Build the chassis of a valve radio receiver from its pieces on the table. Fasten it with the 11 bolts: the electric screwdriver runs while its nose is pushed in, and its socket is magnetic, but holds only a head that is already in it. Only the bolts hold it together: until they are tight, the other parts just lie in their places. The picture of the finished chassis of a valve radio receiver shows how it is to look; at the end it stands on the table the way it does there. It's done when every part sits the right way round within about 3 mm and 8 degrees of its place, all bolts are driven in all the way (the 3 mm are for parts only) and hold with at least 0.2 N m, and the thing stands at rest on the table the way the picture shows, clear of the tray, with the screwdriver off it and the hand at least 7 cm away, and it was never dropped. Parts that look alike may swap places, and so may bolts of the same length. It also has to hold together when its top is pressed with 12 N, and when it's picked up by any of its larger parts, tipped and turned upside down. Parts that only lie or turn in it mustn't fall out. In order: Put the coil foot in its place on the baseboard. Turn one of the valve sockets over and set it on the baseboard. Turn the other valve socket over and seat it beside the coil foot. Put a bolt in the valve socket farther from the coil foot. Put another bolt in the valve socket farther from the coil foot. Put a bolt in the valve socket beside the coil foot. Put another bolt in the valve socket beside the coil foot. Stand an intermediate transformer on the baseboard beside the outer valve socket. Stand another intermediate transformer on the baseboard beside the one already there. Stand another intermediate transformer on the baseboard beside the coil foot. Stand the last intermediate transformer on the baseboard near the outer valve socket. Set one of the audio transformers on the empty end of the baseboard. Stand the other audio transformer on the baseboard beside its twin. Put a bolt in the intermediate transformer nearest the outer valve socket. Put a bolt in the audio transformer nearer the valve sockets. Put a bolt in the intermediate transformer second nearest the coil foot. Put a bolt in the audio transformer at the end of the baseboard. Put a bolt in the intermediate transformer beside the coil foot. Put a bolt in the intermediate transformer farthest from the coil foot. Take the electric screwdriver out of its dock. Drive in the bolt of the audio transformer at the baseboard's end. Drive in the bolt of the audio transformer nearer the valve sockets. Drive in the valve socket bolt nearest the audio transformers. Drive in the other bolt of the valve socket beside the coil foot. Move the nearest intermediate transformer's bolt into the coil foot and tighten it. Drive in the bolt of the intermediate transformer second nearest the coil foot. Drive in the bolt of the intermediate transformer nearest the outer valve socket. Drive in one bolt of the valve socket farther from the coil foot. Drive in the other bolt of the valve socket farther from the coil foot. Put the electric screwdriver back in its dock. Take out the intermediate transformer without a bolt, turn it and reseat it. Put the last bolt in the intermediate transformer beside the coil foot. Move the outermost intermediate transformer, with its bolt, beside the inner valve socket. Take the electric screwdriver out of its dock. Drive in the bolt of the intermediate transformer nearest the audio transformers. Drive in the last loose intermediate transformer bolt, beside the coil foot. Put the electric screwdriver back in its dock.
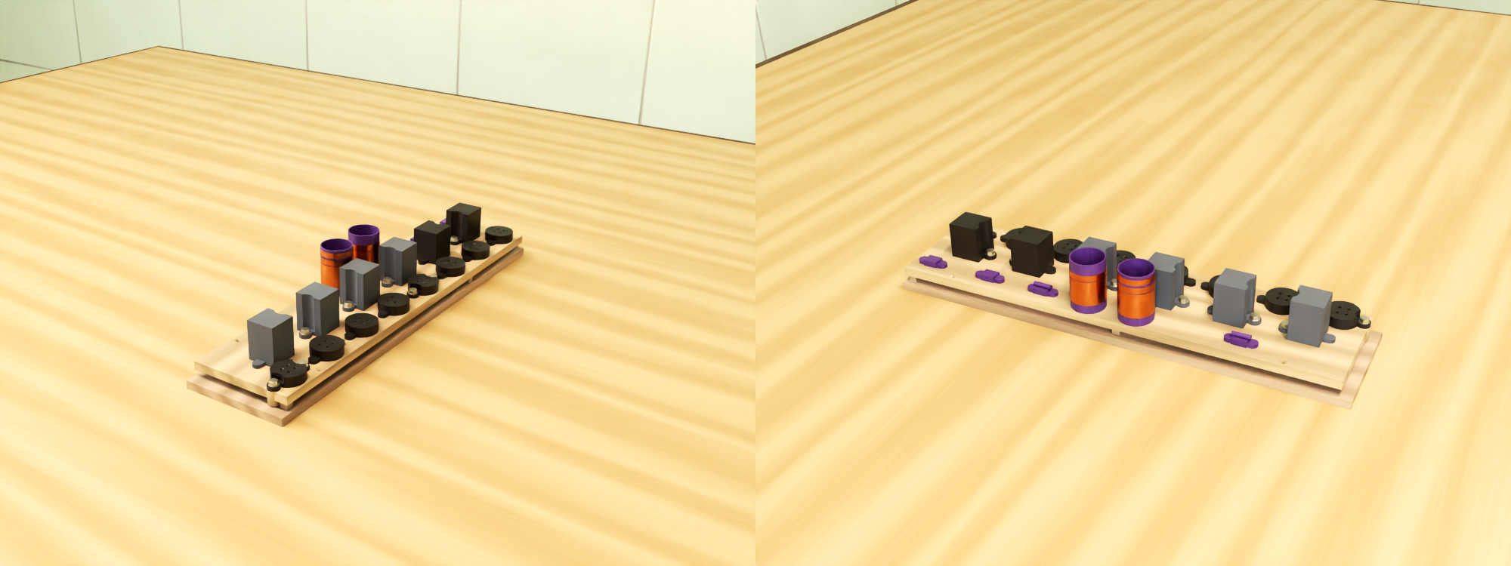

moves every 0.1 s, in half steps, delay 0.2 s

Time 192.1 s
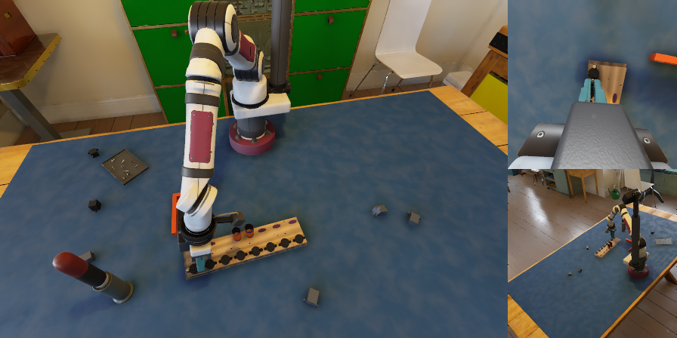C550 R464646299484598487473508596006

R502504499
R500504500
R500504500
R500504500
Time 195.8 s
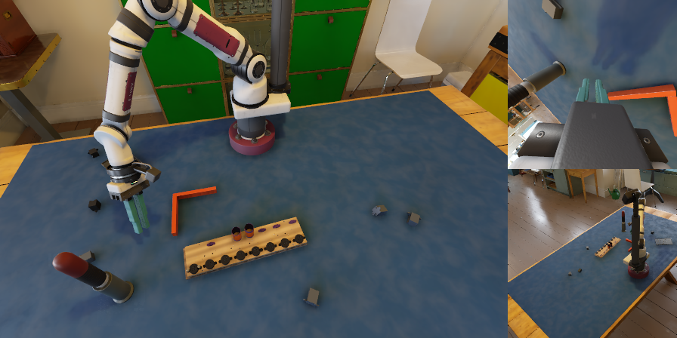C550 R421640323504587451545542579012

R453506549484528484500
R452504552483528483500
R455506553483528483500
R456508554484528484500
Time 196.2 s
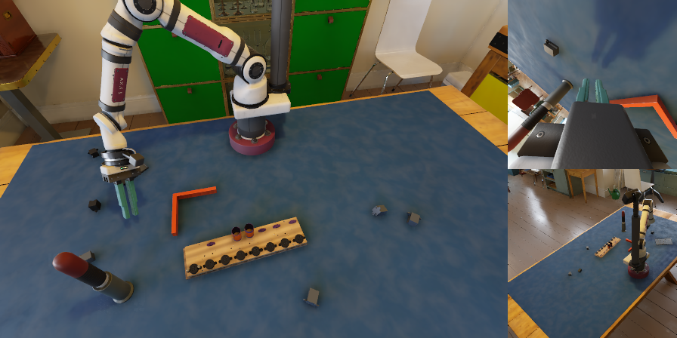C550 R412641333503581441562544565012

R459508557484526484500
R462506557484526484500
R463506559483528483500
R464506560483528483500
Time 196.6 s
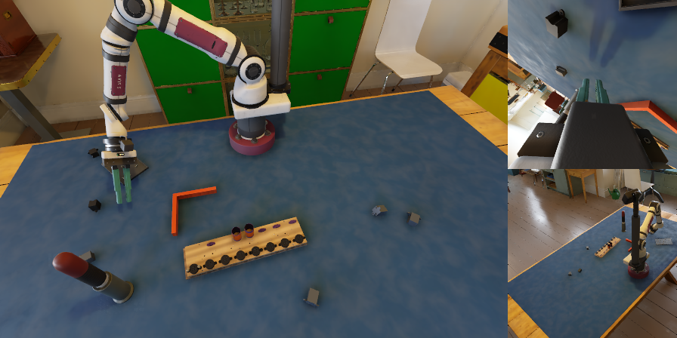C550 R402642345500572431579542545012

R466504562486528483500
R468506565486526483500
R471506565484526484500
R473508564483528483500
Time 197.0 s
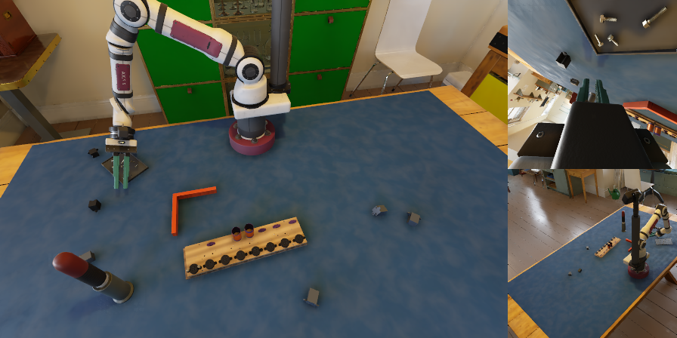C550 R394644360493562422592534519012

R473510564483528483500
R477510566484528484500
R479508566486528483500
R481508568485526481500
